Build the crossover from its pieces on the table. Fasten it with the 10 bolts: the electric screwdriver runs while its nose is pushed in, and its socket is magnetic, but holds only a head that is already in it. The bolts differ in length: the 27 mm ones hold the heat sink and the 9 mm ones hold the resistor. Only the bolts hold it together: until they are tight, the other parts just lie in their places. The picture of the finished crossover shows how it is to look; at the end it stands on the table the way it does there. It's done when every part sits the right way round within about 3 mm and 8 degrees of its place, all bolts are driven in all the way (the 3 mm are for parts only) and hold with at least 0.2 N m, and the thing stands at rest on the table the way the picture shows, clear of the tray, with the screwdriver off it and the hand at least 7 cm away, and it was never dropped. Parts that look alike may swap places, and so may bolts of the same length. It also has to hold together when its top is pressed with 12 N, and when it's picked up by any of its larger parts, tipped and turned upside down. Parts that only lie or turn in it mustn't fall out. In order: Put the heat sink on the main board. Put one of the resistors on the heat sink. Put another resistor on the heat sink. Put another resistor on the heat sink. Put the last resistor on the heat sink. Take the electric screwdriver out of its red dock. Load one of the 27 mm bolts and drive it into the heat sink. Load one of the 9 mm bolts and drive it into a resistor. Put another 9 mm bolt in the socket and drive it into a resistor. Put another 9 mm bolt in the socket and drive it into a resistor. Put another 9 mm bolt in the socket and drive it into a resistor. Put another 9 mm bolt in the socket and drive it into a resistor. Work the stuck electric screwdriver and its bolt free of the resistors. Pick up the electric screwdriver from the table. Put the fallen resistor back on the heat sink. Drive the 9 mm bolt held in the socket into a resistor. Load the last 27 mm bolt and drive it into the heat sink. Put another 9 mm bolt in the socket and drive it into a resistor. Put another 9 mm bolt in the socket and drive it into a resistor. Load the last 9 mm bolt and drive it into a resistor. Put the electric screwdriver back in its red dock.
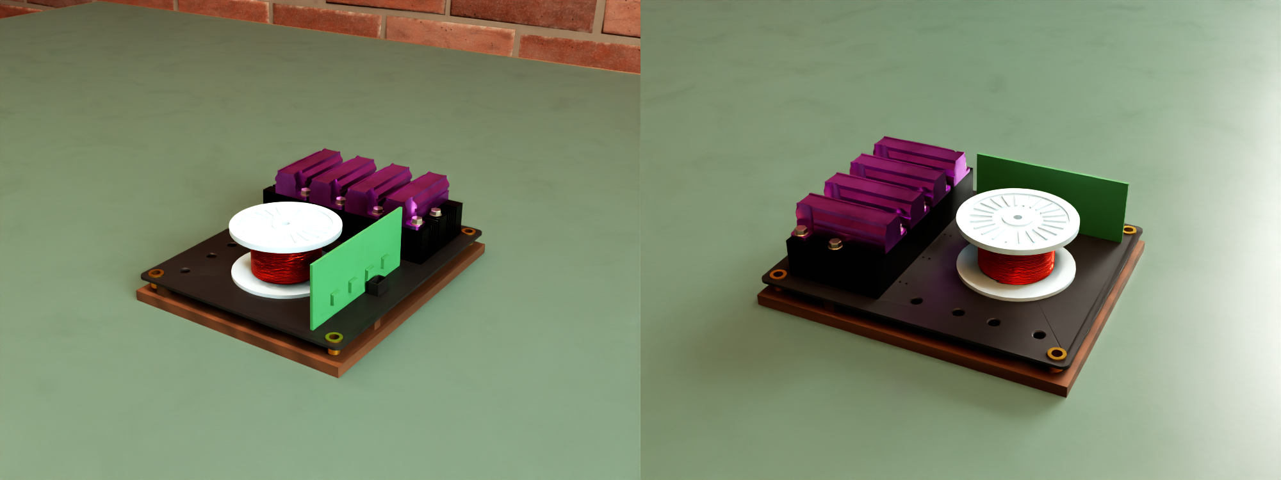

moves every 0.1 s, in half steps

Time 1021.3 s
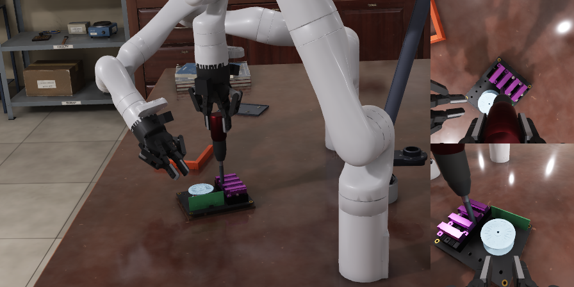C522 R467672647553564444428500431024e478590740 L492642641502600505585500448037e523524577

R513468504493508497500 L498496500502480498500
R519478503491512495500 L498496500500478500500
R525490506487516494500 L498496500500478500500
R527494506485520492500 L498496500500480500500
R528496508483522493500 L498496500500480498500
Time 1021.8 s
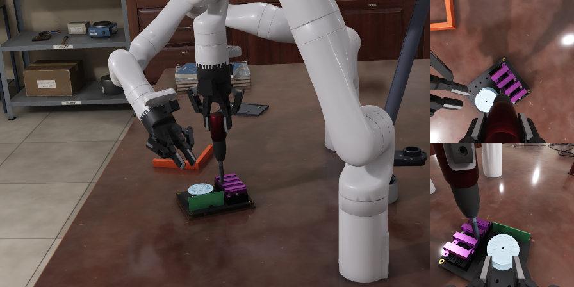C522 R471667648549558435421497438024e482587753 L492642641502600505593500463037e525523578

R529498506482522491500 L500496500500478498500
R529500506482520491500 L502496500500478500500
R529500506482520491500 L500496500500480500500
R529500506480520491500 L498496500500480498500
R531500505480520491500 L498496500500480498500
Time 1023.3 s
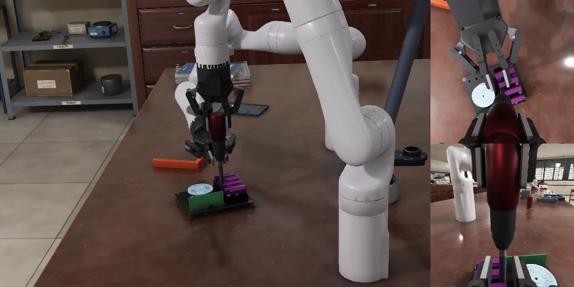C522 R490666648521518404402500479024e500620792 L491642641500600505600500494037e527523579

R501502496500500500500
hold
hold
hold
hold
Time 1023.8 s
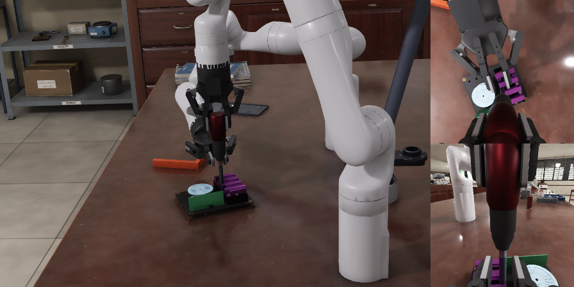C522 R490667648521517404402500479024e500620791 L491642641500600505600500494037e527523579

hold
hold
hold
hold
hold
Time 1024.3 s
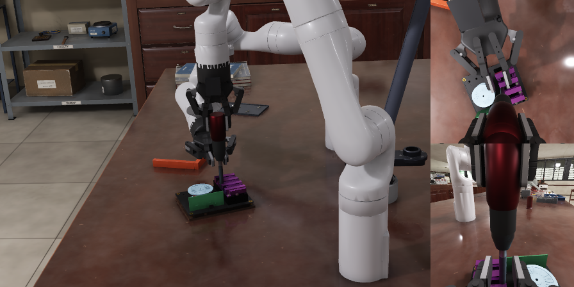C522 R490667648521518404402500479024e500620791 L491642641500600505600500494037e527523579

hold
hold
hold
hold
hold
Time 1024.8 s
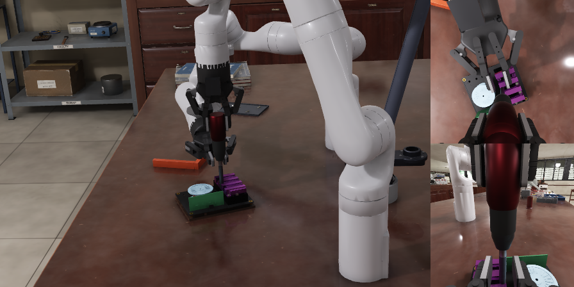C522 R490667648521518404402500479024e500620791 L491642641500600505600500494037e527523579

hold
hold
hold
hold
hold
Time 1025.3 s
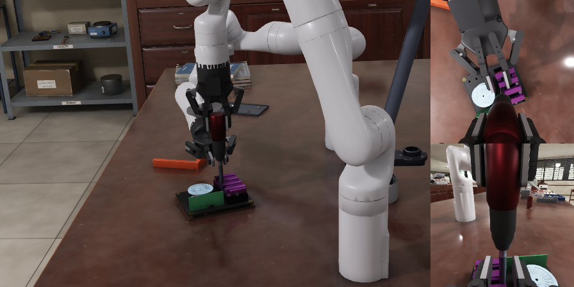C522 R490667648521518404402500479024e500620791 L491642641500600505600500494037e527523579

hold
hold
hold
hold
hold
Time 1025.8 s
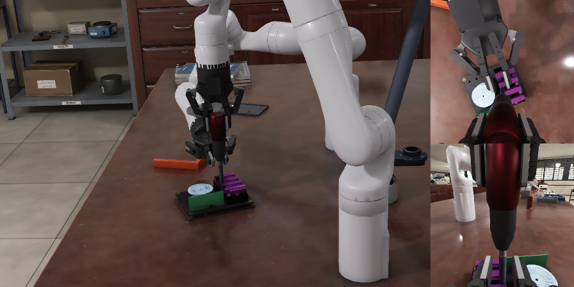C522 R490667648521518404402500479024e500620791 L491642641500600505600500494037e527523579

hold
hold
hold
hold
hold
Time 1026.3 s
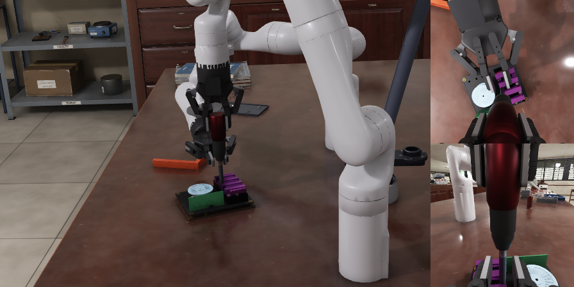C522 R490667648521518404402500479024e500620791 L491642641500600505600500494037e527523579

hold
hold
hold
hold
hold
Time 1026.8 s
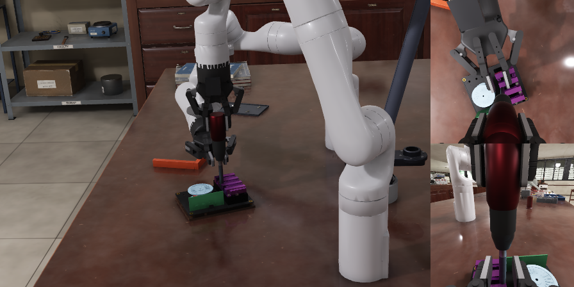C522 R490667648521518404402500479024e500620791 L491642641500600505600500494037e527523579

hold
hold
hold
hold
hold
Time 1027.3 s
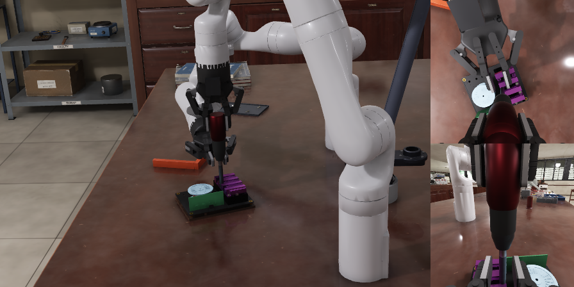C522 R490667648521518404402500479024e500620791 L491642641500600505600500494037e527523579

hold
hold
hold
hold
hold
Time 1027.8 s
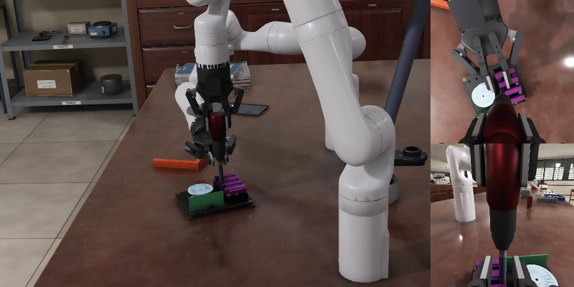C522 R490667648521518404402500479024e500620791 L491642641500600505600500494037e527523579

hold
hold
hold
hold
hold
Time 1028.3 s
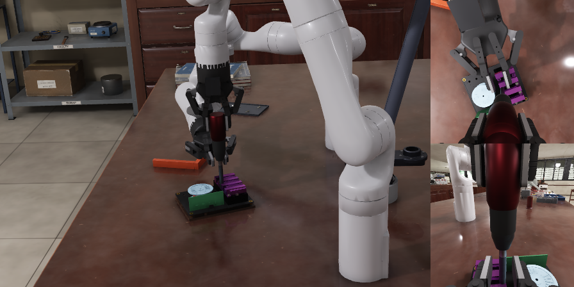C522 R490667648521518404402500479024e500620791 L491642641500600505600500494037e527523579

hold
hold
hold
hold
hold
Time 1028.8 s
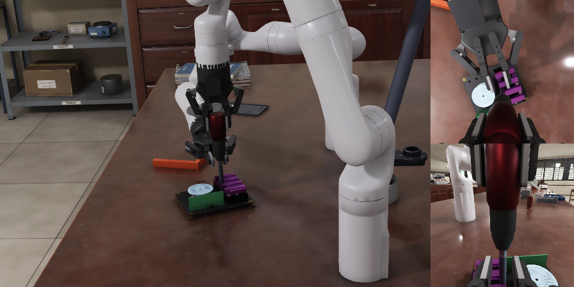C522 R490667648521518404402500479024e500620791 L491642641500600505600500494037e527523579

hold
hold
hold
hold
hold
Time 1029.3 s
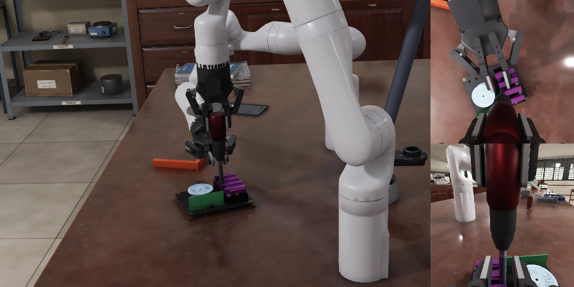C522 R490667648521518404402500479024e500620791 L491642641500600505600500494037e527523579

hold
hold
hold
hold
hold
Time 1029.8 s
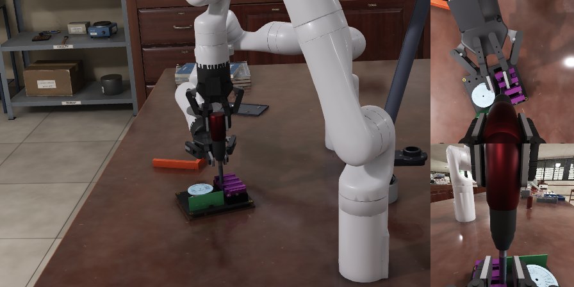C522 R490667648521518404402500479024e500620791 L491642641500600505600500494037e527523579

hold
hold
hold
hold
hold
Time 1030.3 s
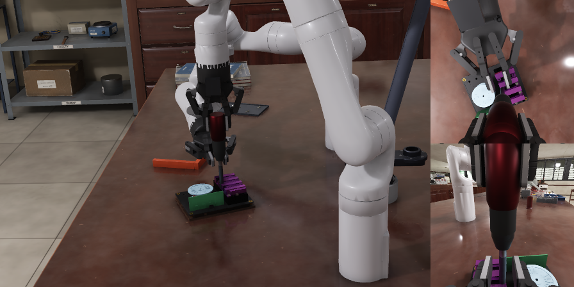C522 R490667648521518404402500479024e500620791 L491642641500600505600500494037e527523579

hold
hold
hold
hold
hold
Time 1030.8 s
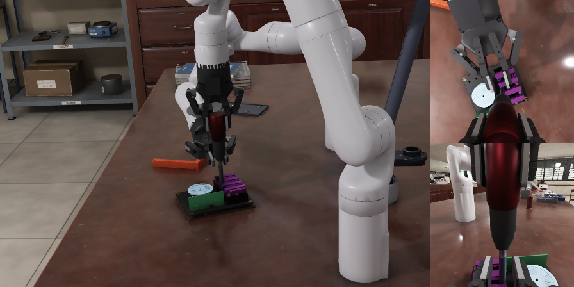C522 R490667648521518404402500479024e500620791 L491642641500600505600500494037e527523579

hold
hold
hold
hold
hold
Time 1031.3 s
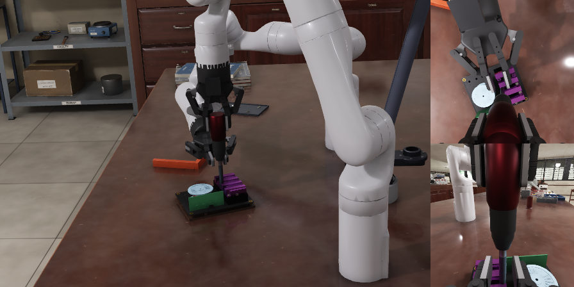C522 R490667648521518404402500479024e500620791 L491642641500600505600500494037e527523579

hold
hold
hold
hold
hold
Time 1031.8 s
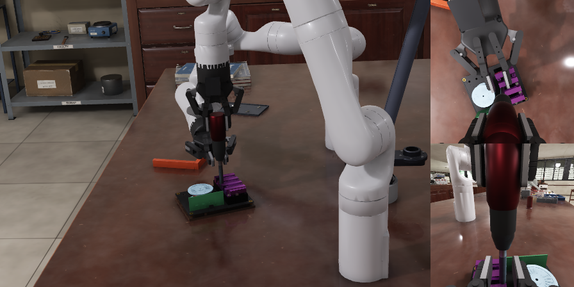C522 R490667648521518404402500479024e500620791 L491642641500600505600500494037e527523579

hold
hold
hold
hold
hold
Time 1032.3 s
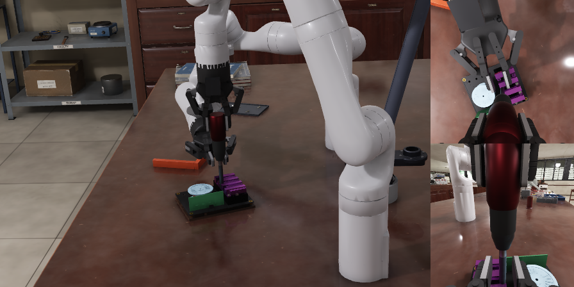C522 R490667648521518404402500479024e500620791 L491642641500600505600500494037e527523579

hold
hold
hold
hold
hold
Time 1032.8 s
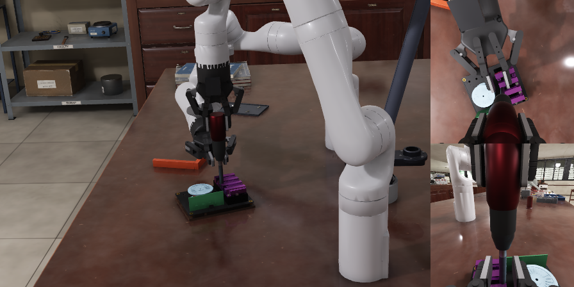C522 R490667648521518404402500479024e500620791 L491642641500600505600500494037e527523579

hold
hold
hold
hold
hold
